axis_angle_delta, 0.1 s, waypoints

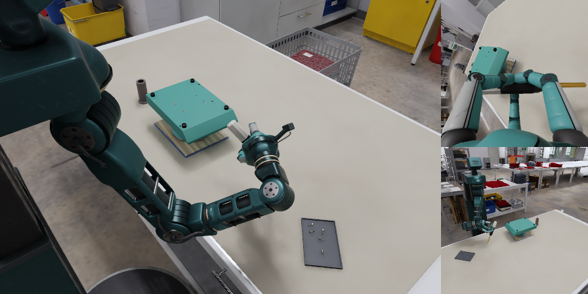R 495 -36 180, 50 74 -45, -7 -48 -87, 15, tips 0 -7 143, 6 4 144, -28 16 153. Base. Camera -33 -556 813, 46 59 -67, 79 -61 1

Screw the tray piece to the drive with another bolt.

position: -0.9 -6.4 -3.6; rotation: -0.64 -0.45 -0.62 12.1; gripper: 0.0; thumb: 0.0 0.5 -0.3; index: -1.5 -0.9 -1.2; middle: 4.0 -2.3 -2.6
base: 0.0 0.0 0.0
